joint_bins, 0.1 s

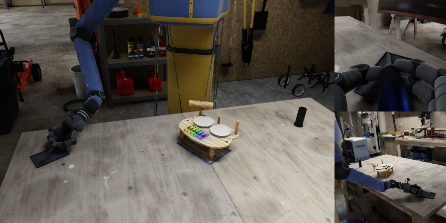R joints 19 44 -68 83 46 -31 145, 823 -427 42, 92 -23 -32, -24 -97 1, 12, tips 0 -20 157, 15 15 159, -15 14 159. Torso joints 947. Base. Camera 1640 344 793, -83 -24 -50, -28 96 0

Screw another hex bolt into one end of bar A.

128 128 128 127 128 128 128 1 128 128 128 128 128 128 128 128 128 128 128 128 128
